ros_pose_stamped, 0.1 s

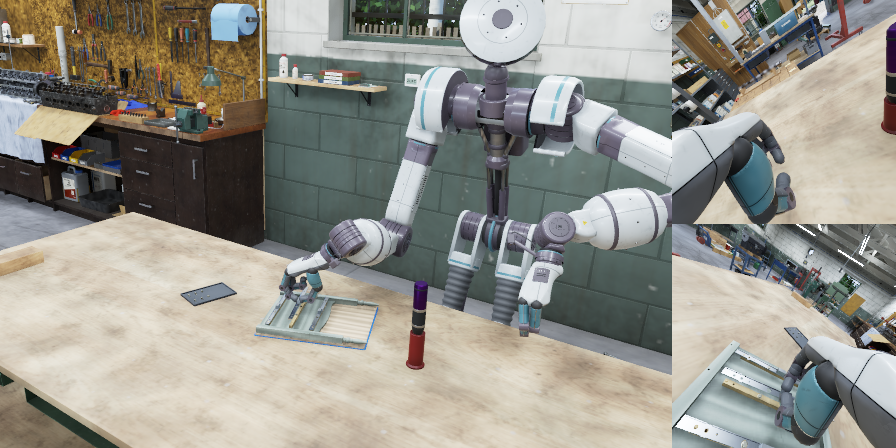R 652 -317 810, 3 -10 -99, 28 -96 10, 0, tips 24 45 133, 28 68 135, 8 56 78. L 599 330 904, 0 0 -100, -98 -18 0, 7, tips 24 -38 133, 27 -78 135, 9 -54 93. Base. Camera 1919 647 1608, -79 -52 -33, -56 83 3
right_pose: {position: {x: 0.6516, y: -0.3168, z: 0.8100}, orientation: {x: 0.989, y: 0.140, z: 0.010, w: 0.050}}
right_gripper: {position: 0.0000}
right_thumb: {thumb_x: 0.0241, thumb_y: 0.0451, thumb_z: 0.1326}
right_index: {index_x: 0.0278, index_y: 0.0676, index_z: 0.1354}
right_middle: {middle_x: 0.0085, middle_y: 0.0558, middle_z: 0.0784}
left_pose: {position: {x: 0.5990, y: 0.3299, z: 0.9043}, orientation: {x: 0.767, y: -0.642, z: -0.002, w: 0.001}}
left_gripper: {position: 0.0070}
left_thumb: {thumb_x: 0.0244, thumb_y: -0.0383, thumb_z: 0.1328}
left_index: {index_x: 0.0266, index_y: -0.0775, index_z: 0.1352}
left_middle: {middle_x: 0.0089, middle_y: -0.0540, middle_z: 0.0928}
base: {forward: 0.0000, left: 0.0000, turn_left: 0.000}

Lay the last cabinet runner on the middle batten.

right_pose: {position: {x: 0.6531, y: -0.3143, z: 0.8000}, orientation: {x: 0.989, y: 0.136, z: 0.010, w: 0.050}}
right_gripper: {position: 0.0001}
right_thumb: {thumb_x: 0.0250, thumb_y: 0.0523, thumb_z: 0.1295}
right_index: {index_x: 0.0294, index_y: 0.0593, index_z: 0.1312}
right_middle: {middle_x: 0.0085, middle_y: 0.0559, middle_z: 0.0783}
left_pose: {position: {x: 0.5987, y: 0.3293, z: 0.9050}, orientation: {x: 0.767, y: -0.642, z: -0.001, w: 0.001}}
left_gripper: {position: 0.0072}
left_thumb: {thumb_x: 0.0245, thumb_y: -0.0384, thumb_z: 0.1328}
left_index: {index_x: 0.0266, index_y: -0.0774, index_z: 0.1352}
left_middle: {middle_x: 0.0089, middle_y: -0.0540, middle_z: 0.0929}
base: {forward: -0.0001, left: 0.0001, turn_left: 0.000}
